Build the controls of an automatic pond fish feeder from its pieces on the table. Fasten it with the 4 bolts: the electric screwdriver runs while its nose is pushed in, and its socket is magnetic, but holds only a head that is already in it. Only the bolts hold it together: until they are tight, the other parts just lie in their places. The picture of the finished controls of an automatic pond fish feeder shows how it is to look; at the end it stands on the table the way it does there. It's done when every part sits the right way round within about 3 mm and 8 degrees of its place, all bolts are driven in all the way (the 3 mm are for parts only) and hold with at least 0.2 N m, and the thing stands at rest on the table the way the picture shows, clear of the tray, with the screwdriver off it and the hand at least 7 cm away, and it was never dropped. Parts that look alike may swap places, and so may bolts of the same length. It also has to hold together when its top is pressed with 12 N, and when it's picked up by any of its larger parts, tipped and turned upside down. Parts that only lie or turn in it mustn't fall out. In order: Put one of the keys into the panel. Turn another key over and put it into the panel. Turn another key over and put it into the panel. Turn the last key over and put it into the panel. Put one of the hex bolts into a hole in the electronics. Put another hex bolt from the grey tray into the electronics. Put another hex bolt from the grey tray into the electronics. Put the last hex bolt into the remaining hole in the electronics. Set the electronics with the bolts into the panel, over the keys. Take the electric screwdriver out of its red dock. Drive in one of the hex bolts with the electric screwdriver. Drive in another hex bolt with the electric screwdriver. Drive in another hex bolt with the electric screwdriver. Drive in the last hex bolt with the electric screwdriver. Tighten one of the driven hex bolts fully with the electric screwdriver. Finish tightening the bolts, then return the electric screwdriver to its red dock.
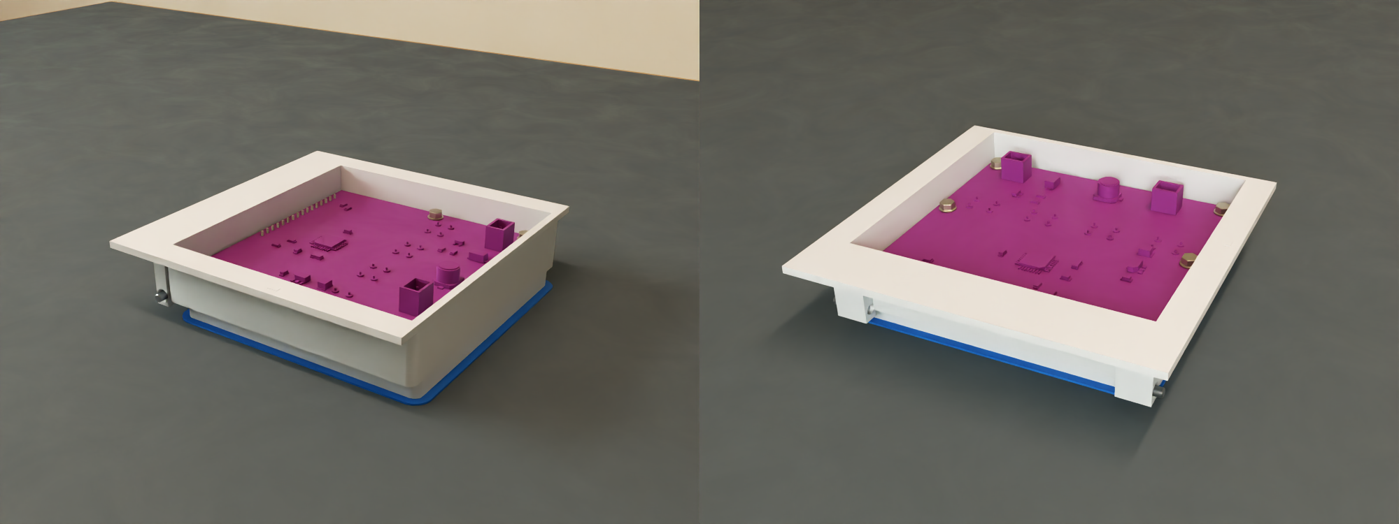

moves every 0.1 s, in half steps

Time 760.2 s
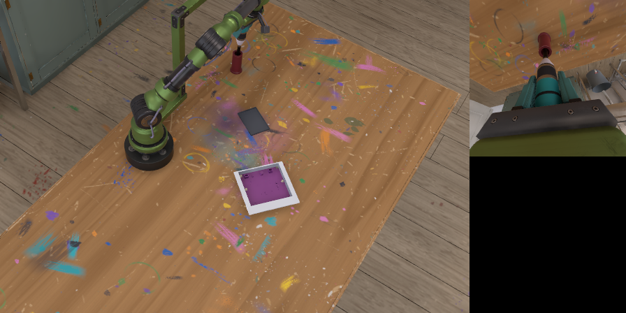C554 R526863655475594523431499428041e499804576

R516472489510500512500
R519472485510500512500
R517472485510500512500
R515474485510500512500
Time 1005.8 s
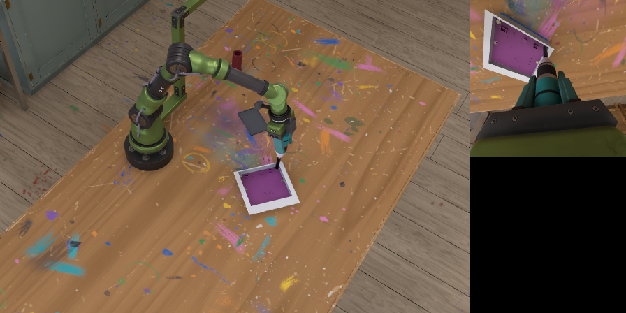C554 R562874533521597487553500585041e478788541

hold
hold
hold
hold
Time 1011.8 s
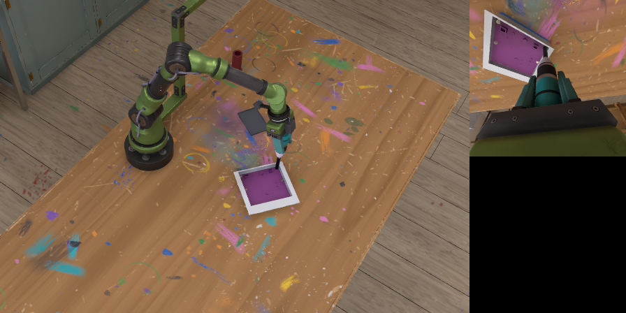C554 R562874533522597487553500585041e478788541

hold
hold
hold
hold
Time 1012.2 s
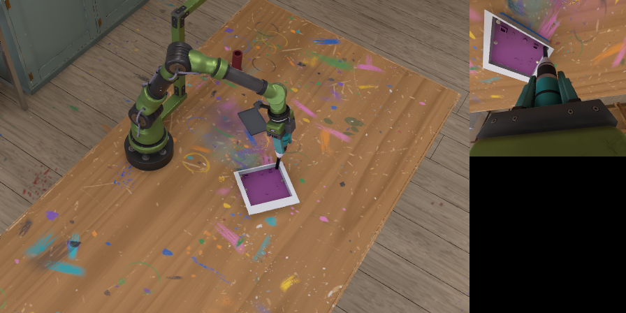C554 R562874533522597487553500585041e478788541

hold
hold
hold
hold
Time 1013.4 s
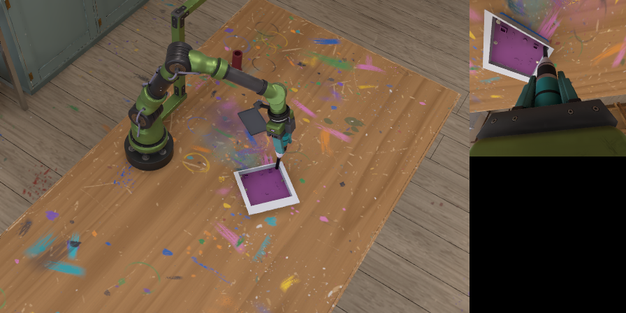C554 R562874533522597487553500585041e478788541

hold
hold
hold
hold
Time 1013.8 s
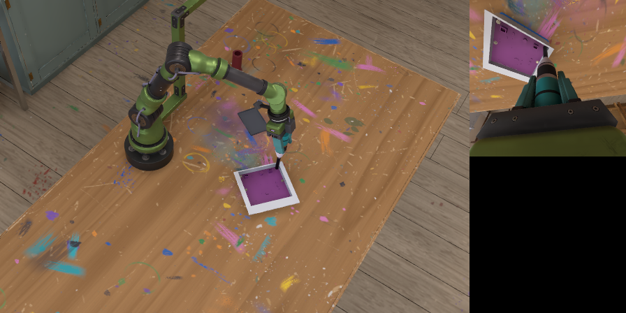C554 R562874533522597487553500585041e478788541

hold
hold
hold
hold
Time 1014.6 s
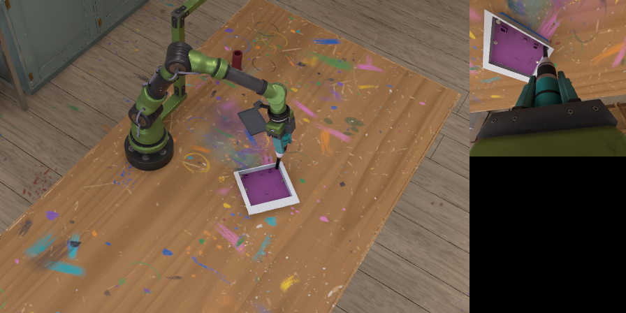C554 R562874533522597487553500585041e478788541

hold
hold
hold
hold
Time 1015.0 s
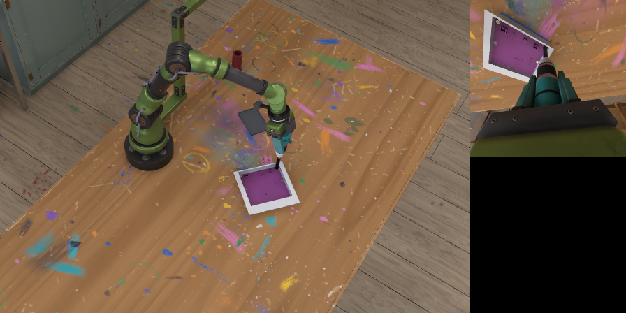C554 R562874533522597487553500585041e478788541

hold
hold
hold
hold
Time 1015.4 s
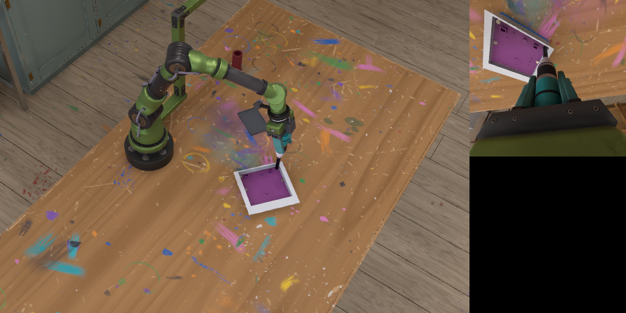C554 R562874533522597487553500585041e478788541

hold
hold
hold
hold
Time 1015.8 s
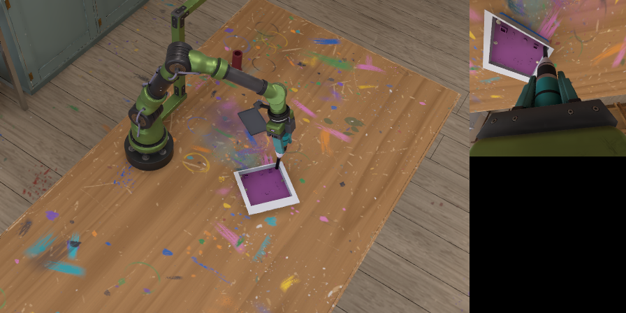C554 R562874533522597487553500585041e478788541

hold
hold
hold
hold
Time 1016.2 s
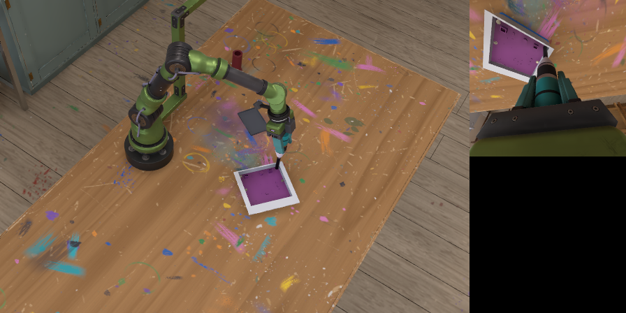C554 R562874533522597487553500585041e478788541

hold
hold
hold
hold
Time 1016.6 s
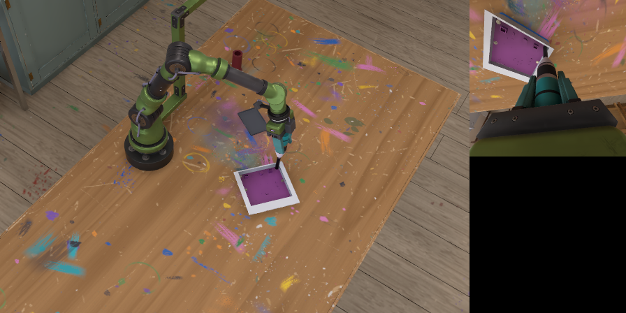C554 R562874533522597487553500585041e478788541

hold
hold
hold
hold
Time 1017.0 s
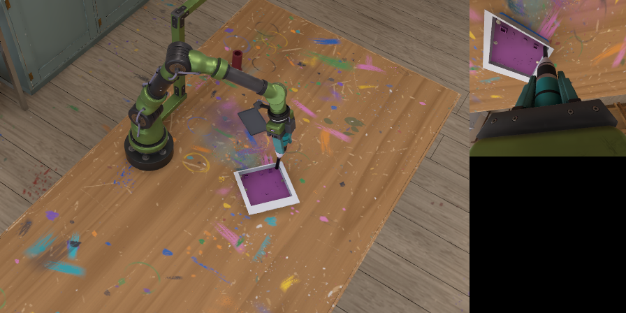C554 R562874533522597487553500585041e478788541

hold
hold
hold
hold
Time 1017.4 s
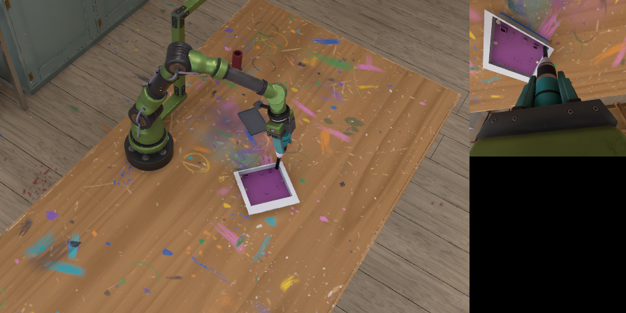C554 R562874533522597487553500585041e478788541

hold
hold
hold
hold
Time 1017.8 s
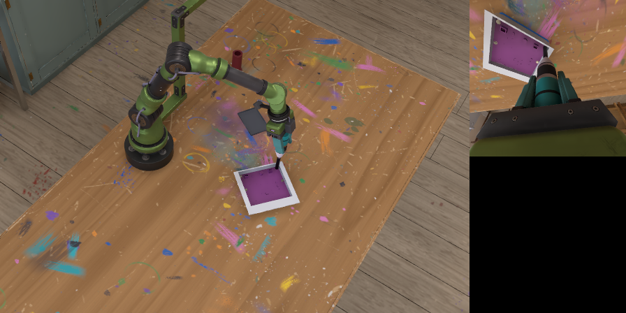C554 R562874533522597487553500585041e478788541

hold
hold
hold
hold
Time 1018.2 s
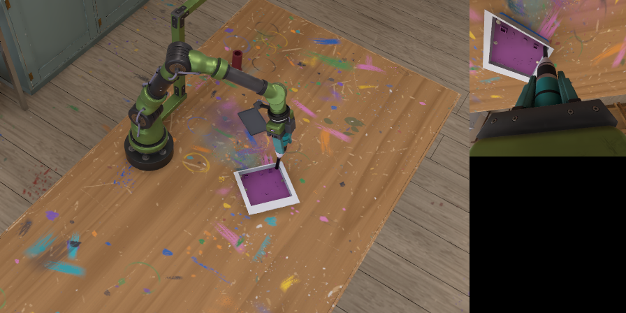C554 R562874533522597487553500585041e478788541

hold
hold
hold
hold
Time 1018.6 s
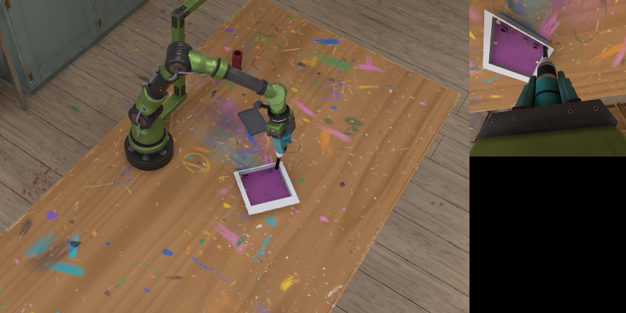C554 R562874533522597487553500585041e478788541

hold
hold
hold
hold
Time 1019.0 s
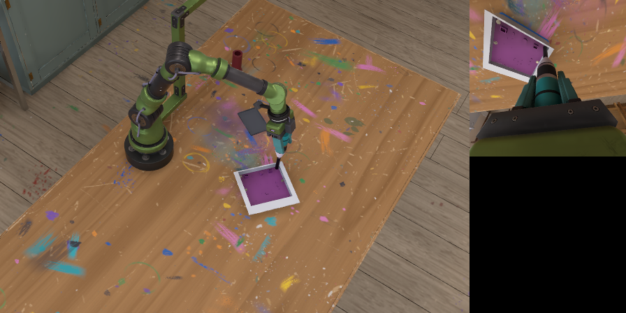C554 R562874533522597487553500585041e478788541

hold
hold
hold
hold
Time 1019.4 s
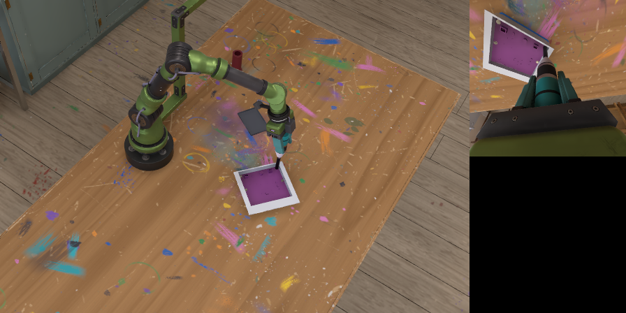C554 R562874533522597487553500585041e478788541

hold
hold
hold
hold
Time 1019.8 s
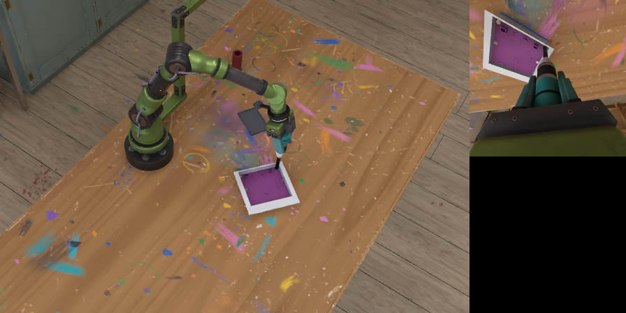C554 R562874533522597487553500585041e478788541

hold
hold
hold
hold
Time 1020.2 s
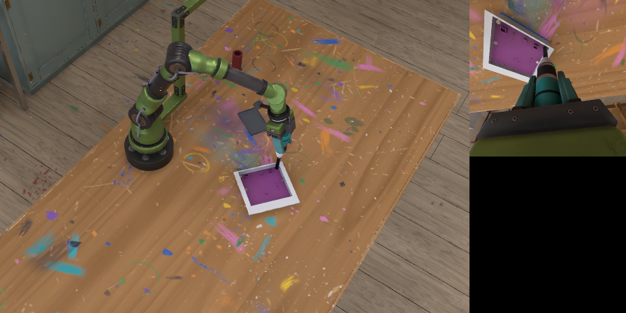C554 R562874533522597487553500585041e478788541

hold
hold
hold
hold
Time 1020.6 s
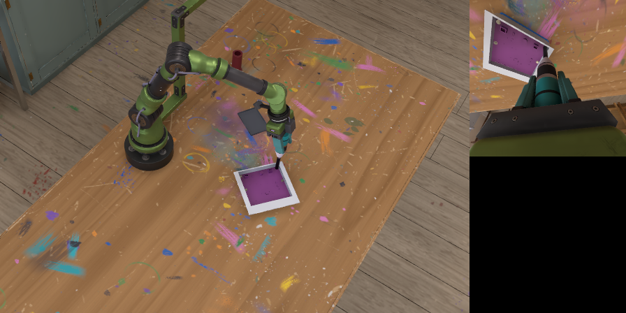C554 R562874533522597487553500585041e478788541

hold
hold
hold
hold
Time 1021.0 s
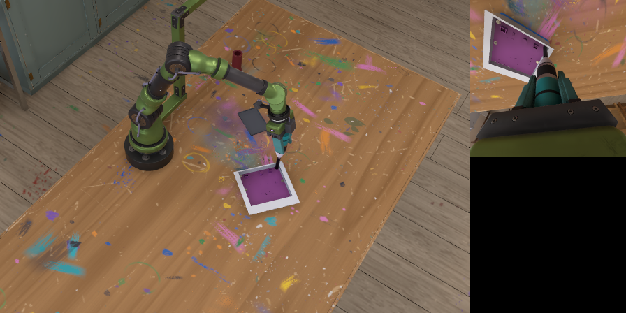C554 R562874533522597487553500585041e478788541

hold
hold
hold
hold
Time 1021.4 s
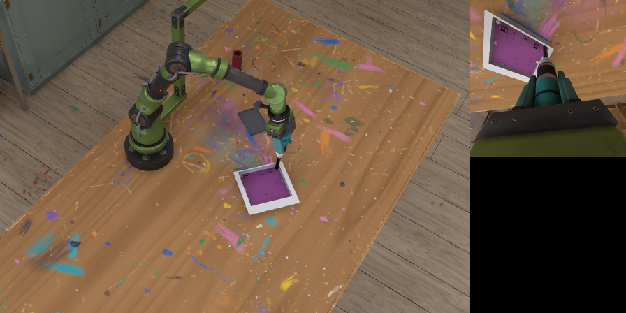C554 R562874533522597487553500585041e478788541

hold
hold
hold
hold
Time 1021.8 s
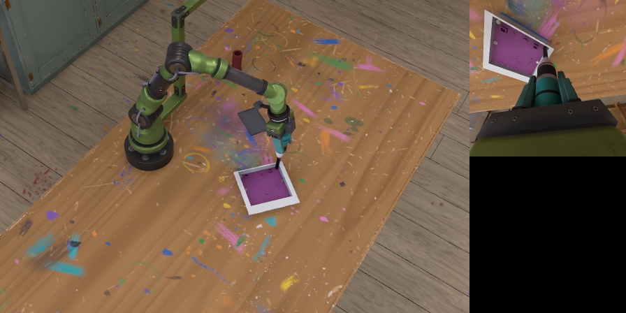C554 R562874533522597487553500585041e478788541

hold
hold
hold
hold
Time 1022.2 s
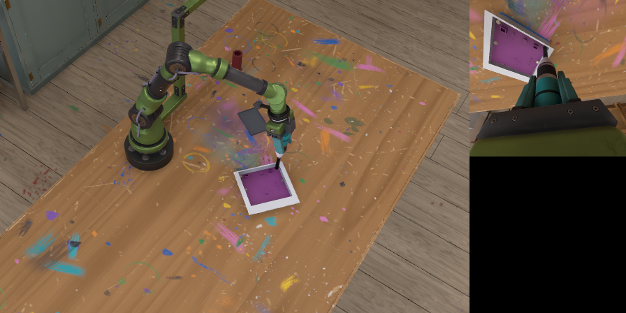C554 R562874533522597487553500585041e478788541

hold
hold
hold
R500504500
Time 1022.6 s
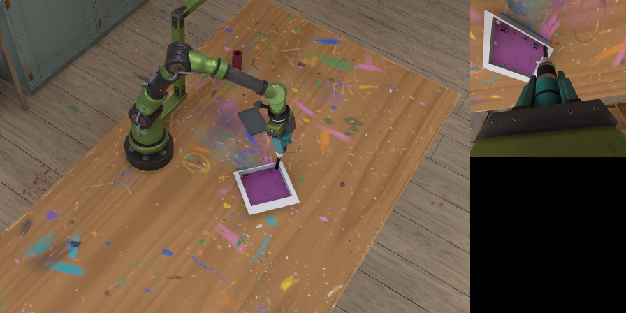C554 R562874533522597487553500585041e478788541

R500508500
R500510500
R498506500
R498502500
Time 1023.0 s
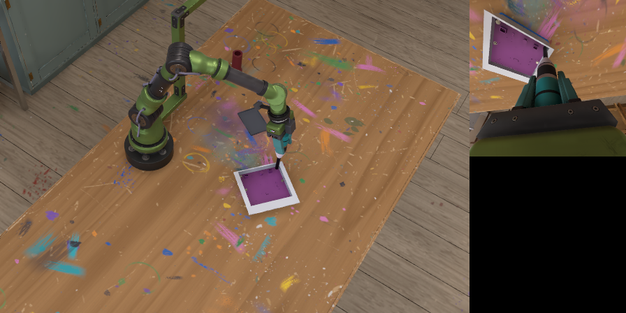C554 R562875533522597487553500585041e478788541

R500500500
R500500500
hold
hold
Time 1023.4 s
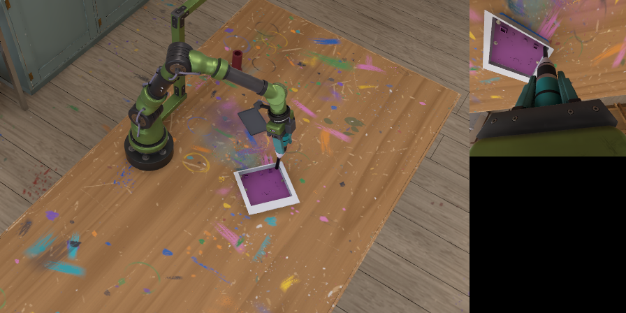C554 R562874533522597487553500585041e478788541

hold
hold
hold
hold
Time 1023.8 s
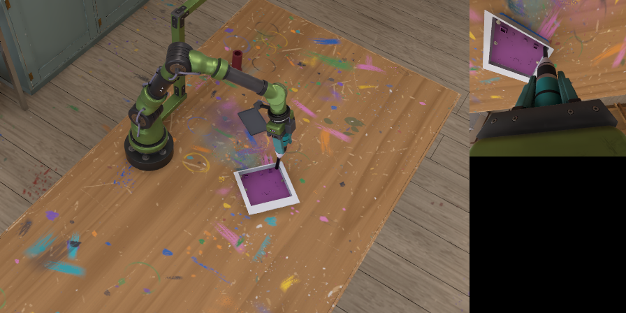C554 R562874533522597487553499585041e478788541

hold
hold
hold
hold
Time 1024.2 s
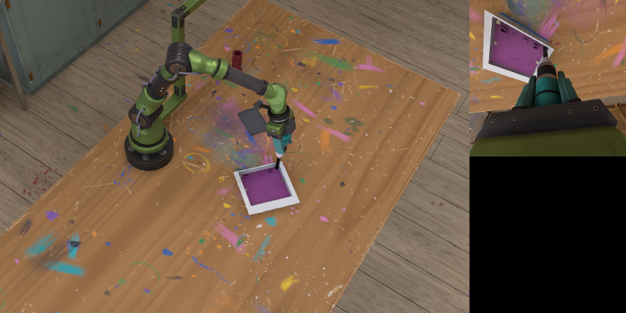C554 R562874533522597487553499585041e478788541

hold
hold
hold
hold
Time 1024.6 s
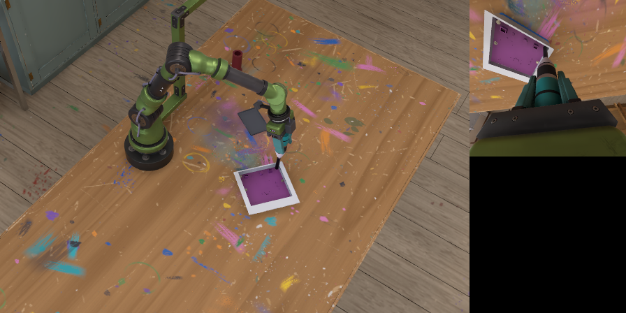C554 R562874533522597487553499585041e478788541

hold
hold
hold
hold
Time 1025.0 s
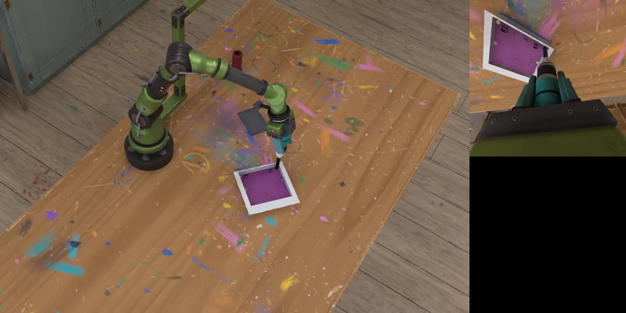C554 R562874533522597487553499585041e478788541

hold
hold
hold
hold
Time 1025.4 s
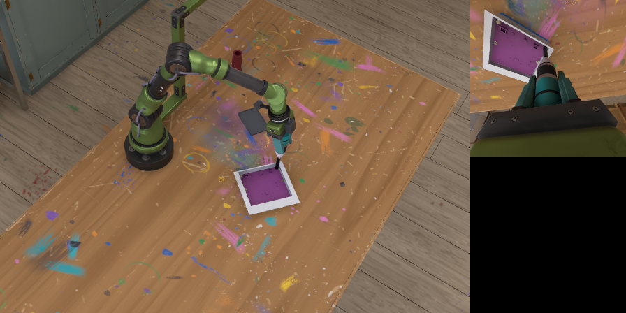C554 R562874533522597487553499585041e478788541

hold
hold
hold
hold
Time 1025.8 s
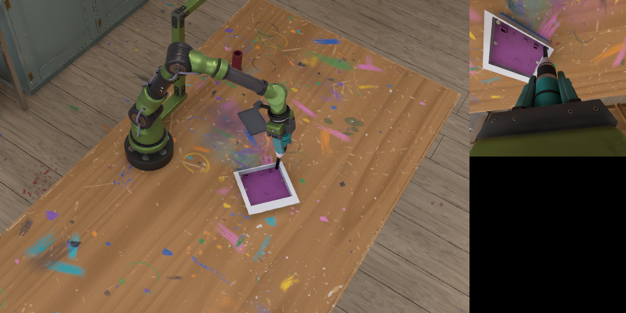C554 R562874533522597487553499585041e478788541

hold
hold
hold
hold
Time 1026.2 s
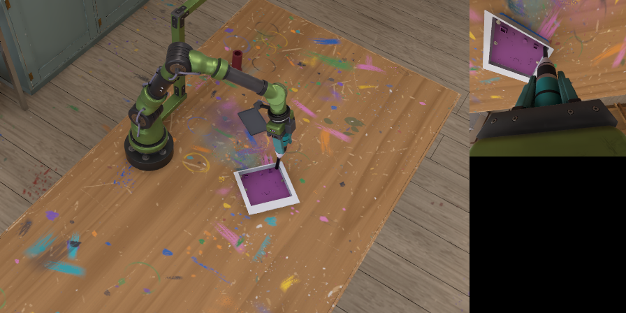C554 R562874533522597487553499585041e478788541

hold
hold
hold
hold
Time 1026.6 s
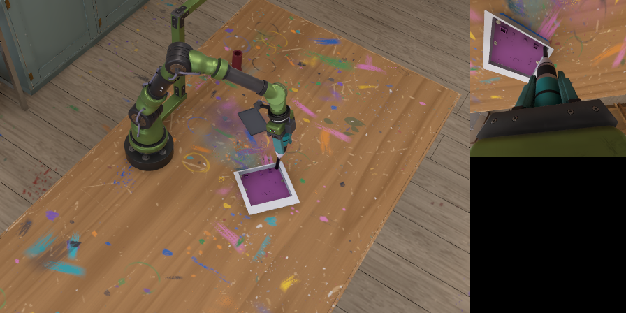C554 R562874533522597487553499585041e478788541

hold
hold
hold
hold
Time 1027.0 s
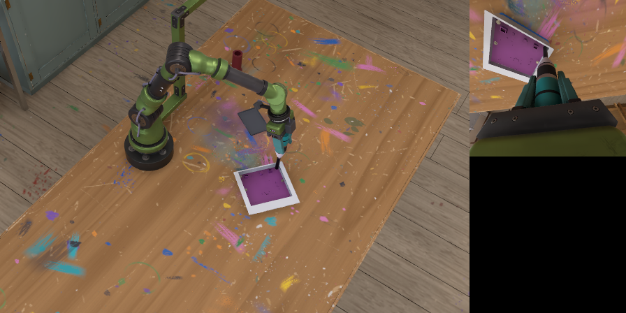C554 R562874533522597487553499585041e478788541

hold
hold
hold
hold
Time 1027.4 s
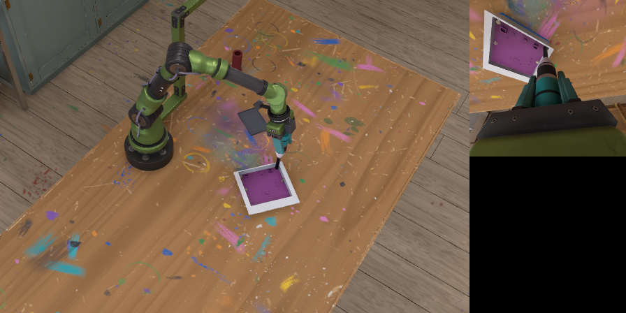C554 R562874533522597487553499585041e478788541

R500496500
R498488500
R498478498
R500468498
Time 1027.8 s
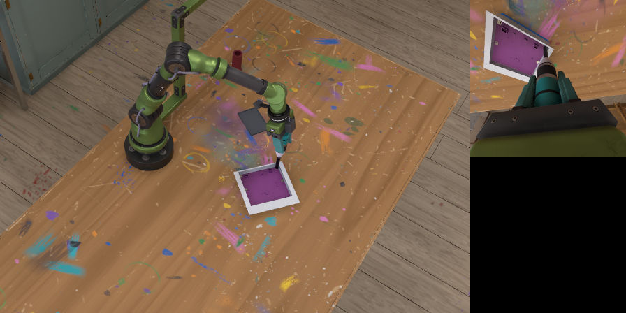C554 R562873533522597487553499585041e477787541

R501466506
R498464520
R495472538
R491486555
